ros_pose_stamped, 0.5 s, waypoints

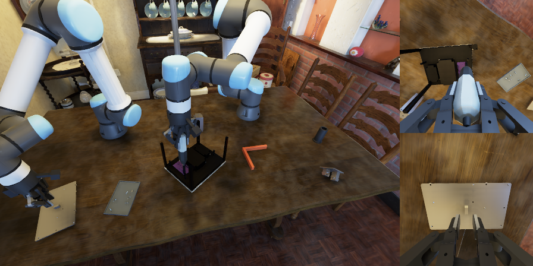R 514 -569 834, -1 7 -100, 97 25 1, 24. L 473 -57 988, 0 -1 -100, 50 -86 1, 32. Camera 957 -89 1446, -74 15 -66, 20 98 0
right_pose: {position: {x: 0.5139, y: -0.5689, z: 0.8339}, orientation: {x: -0.613, y: -0.789, z: -0.024, w: 0.024}}
right_gripper: {position: 0.0240}
left_pose: {position: {x: 0.4731, y: -0.0575, z: 0.9882}, orientation: {x: 0.966, y: 0.260, z: 0.000, w: 0.005}}
left_gripper: {position: 0.0324}

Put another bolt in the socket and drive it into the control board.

right_pose: {position: {x: 0.5138, y: -0.5690, z: 0.8340}, orientation: {x: -0.613, y: -0.789, z: -0.024, w: 0.024}}
left_pose: {position: {x: 0.4733, y: -0.0577, z: 0.9824}, orientation: {x: 0.966, y: 0.260, z: 0.000, w: 0.005}}
left_gripper: {position: 0.0225}
